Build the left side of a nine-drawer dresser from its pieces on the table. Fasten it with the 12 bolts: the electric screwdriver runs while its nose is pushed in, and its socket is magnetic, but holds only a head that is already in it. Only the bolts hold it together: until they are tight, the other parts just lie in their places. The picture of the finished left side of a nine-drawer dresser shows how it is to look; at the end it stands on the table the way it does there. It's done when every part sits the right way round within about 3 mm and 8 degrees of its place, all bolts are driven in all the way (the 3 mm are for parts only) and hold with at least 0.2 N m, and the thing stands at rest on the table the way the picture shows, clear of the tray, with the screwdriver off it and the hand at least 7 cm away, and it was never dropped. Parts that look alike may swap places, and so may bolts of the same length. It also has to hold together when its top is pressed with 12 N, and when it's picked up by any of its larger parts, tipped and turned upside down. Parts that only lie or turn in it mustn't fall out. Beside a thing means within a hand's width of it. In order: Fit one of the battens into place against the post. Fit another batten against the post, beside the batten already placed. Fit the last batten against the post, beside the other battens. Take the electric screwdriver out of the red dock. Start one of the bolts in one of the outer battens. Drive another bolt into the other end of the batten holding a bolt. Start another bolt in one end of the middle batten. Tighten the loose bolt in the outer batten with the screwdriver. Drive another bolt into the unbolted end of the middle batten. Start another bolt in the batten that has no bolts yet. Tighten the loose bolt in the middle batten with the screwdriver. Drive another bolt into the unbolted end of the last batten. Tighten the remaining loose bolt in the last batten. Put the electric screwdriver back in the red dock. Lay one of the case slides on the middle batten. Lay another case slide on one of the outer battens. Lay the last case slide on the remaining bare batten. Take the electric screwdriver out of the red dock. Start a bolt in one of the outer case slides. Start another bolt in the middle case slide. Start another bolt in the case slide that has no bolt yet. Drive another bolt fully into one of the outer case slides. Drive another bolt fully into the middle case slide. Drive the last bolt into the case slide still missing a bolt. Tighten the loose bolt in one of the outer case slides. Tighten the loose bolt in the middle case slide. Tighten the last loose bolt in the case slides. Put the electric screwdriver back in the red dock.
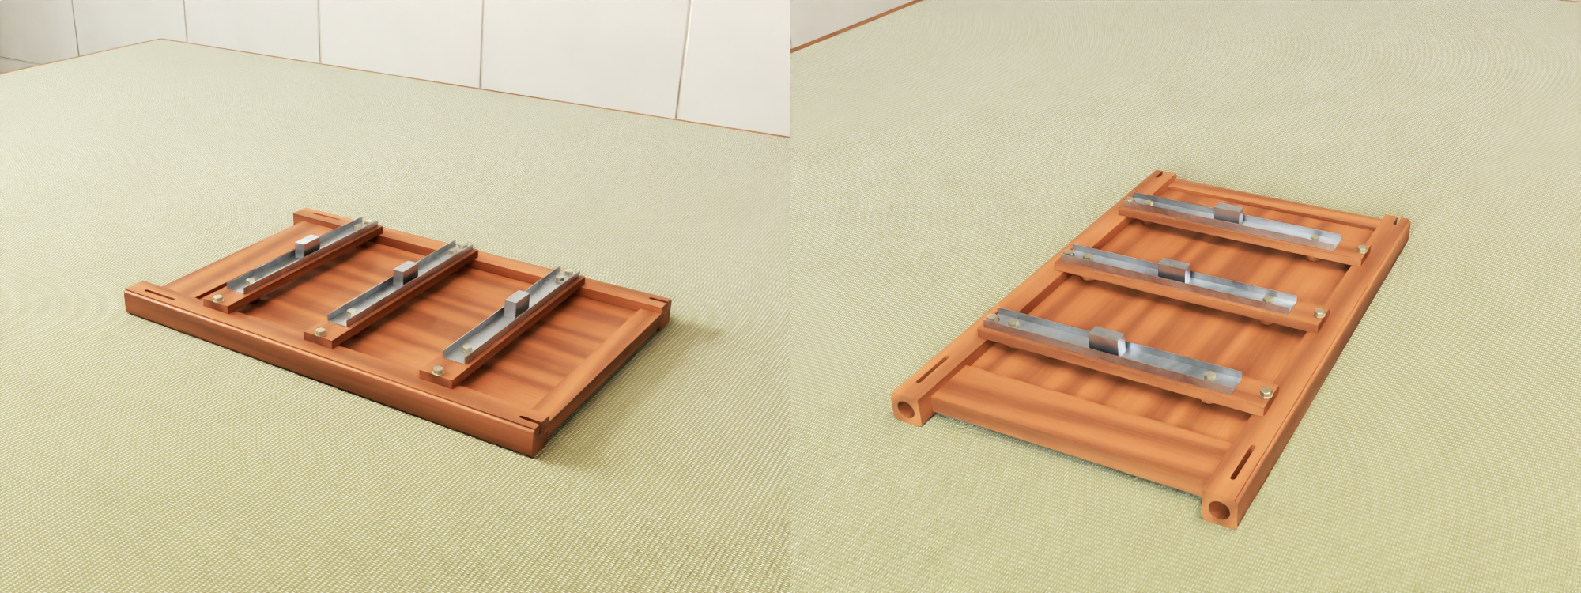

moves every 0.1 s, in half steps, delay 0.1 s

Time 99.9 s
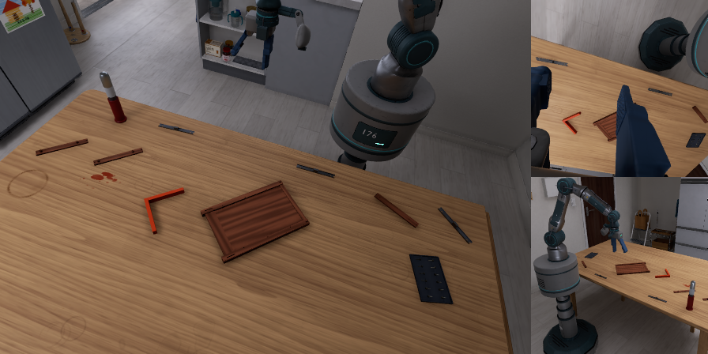C552 R508641473501600500595499469090e588525483

R503498501
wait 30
E500508
E498531
E497564
E495596
E494618
E493624
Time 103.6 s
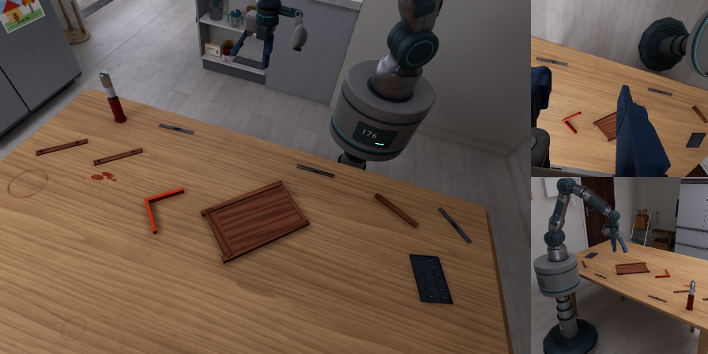C552 R508641473501600500595499469090e588525483

E494613
E495586
hold
hold
hold
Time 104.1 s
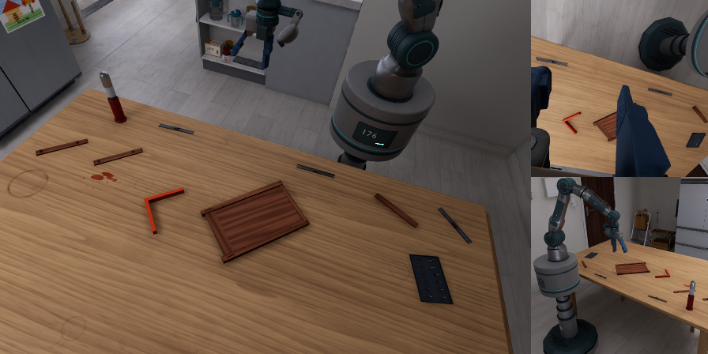C552 R508641473501600500595499469090e588525483

hold
hold
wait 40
R506498500500500500460
R515504495502498499460
R529512486501494497460
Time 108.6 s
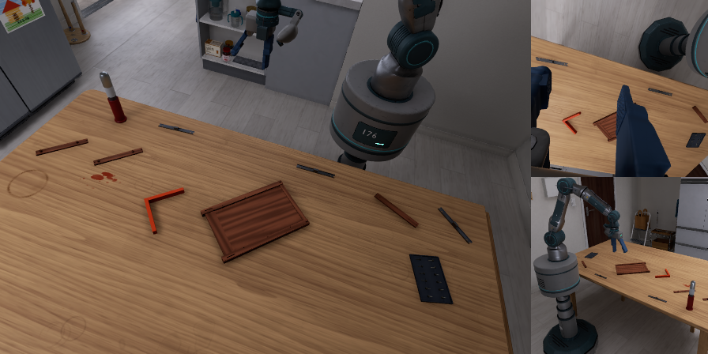C552 R508641473501600500595499469090e588525483

R550522473503488495463
R568530462506484494500
R579536456508482493500
R585540452509482494500
R585542450509480494500
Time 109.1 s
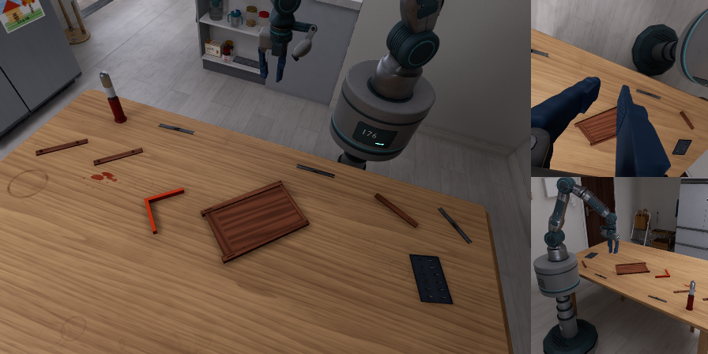C552 R522648464505600505598496480031e592524479

R588542449509480492500
R590540450509480493500
R589540449509480495500
R590540450510480497500
R590540450510480498500
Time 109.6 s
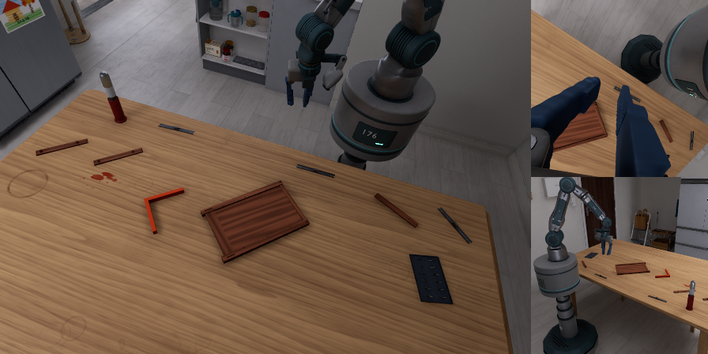C552 R545660450508598517600492498031e595524470

R588542451510480498500
R586542451510480498500
R586542450510480499500
R588542447510480501500
R587542446508478501500
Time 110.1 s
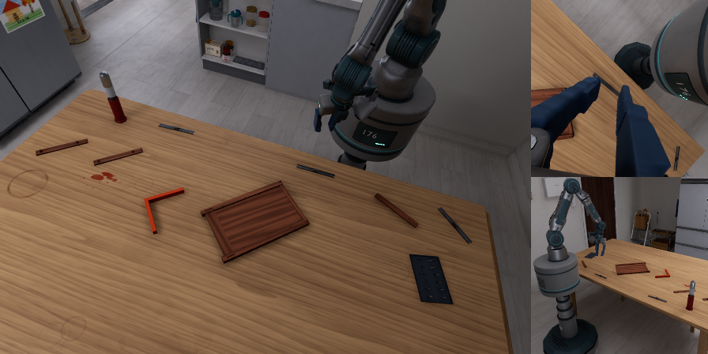C552 R569672437504596529598491517031e598528454

R587542447508478502500
R588540449510480502500
R590540449509480505500
R588540449507478504500
R587542449507478505500
